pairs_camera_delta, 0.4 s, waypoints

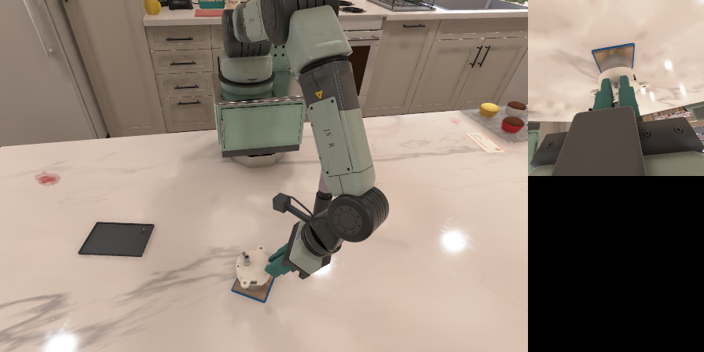R 23 177 597, -53 55 64, -30 58 -75, 13. Camera 596, 2 -77 -63

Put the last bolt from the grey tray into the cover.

position x=-27 y=-47 z=-13 rotation rx=-4.8 ry=+7.4 rz=+0.5 grip=+3
